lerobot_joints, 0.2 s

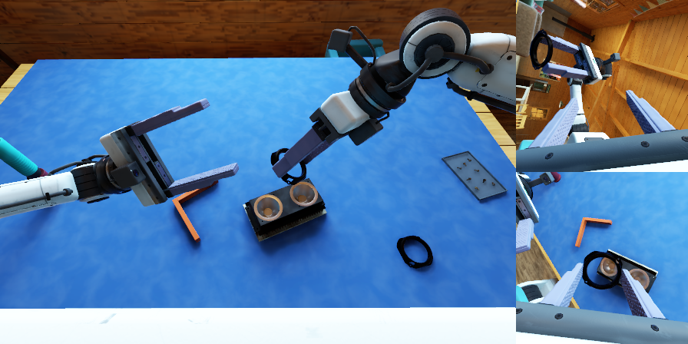R joints 76 47 -76 113 -85 70 24, 417 -69 228, 0 49 -87, 63 -68 -38, 72. L joints 54 57 -92 102 24 63 -21, 380 62 333, 1 -91 42, 50 37 78, 91. Torso joints 408. Base. Head 0 56. Camera 141 0 605, 56 0 -83, 0 -100 0
{"right_j1.pos": 75.8, "right_j2.pos": 47.2, "right_j3.pos": -76.4, "right_j4.pos": 113.1, "right_j5.pos": -84.8, "right_j6.pos": 70.3, "right_j7.pos": 24.0, "right_grip.pos": 56, "left_j1.pos": 54.3, "left_j2.pos": 57.4, "left_j3.pos": -92.0, "left_j4.pos": 102.2, "left_j5.pos": 23.6, "left_j6.pos": 62.9, "left_j7.pos": -21.5, "left_grip.pos": 71, "t1.pos": 408.2, "forward.pos": 0.0, "left.pos": 0.0, "turn_left.pos": 0.0, "pan.pos": -0.1, "tilt.pos": 56.0}

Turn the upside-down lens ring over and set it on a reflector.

{"right_j1.pos": 78.0, "right_j2.pos": 41.0, "right_j3.pos": -82.6, "right_j4.pos": 108.7, "right_j5.pos": -92.8, "right_j6.pos": 77.3, "right_j7.pos": 34.5, "right_grip.pos": 53, "left_j1.pos": 54.3, "left_j2.pos": 57.4, "left_j3.pos": -92.0, "left_j4.pos": 102.2, "left_j5.pos": 23.6, "left_j6.pos": 62.9, "left_j7.pos": -21.4, "left_grip.pos": 71, "t1.pos": 408.1, "forward.pos": 0.0, "left.pos": 0.0, "turn_left.pos": 0.0, "pan.pos": -0.1, "tilt.pos": 55.9}
